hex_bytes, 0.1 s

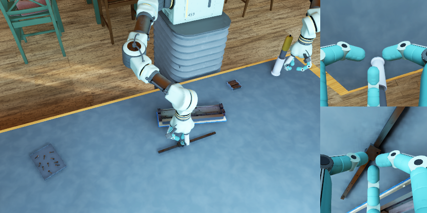R 85 943 687, 0 100 -1, -38 1 92, 11, tips 0 -18 141, 11 6 139, -10 6 139. L 636 846 1035, 0 100 0, -91 0 -42, 27, tips 0 22 132, 19 -11 132, -19 -11 132. Base. Camera 986, 0 73 68, 100 0 0

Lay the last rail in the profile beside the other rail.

7FC80482E80C807808B5B800800800800800800800800800800800800800800800CE5800800800800800800800800800800800800
